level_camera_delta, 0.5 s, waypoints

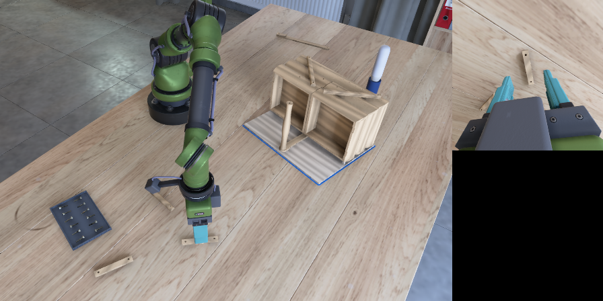R -54 709 499, 0 100 1, 13 1 -99, 56. Camera 1533, 0 69 72, 100 -1 0

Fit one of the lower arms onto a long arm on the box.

R499505499500500500500
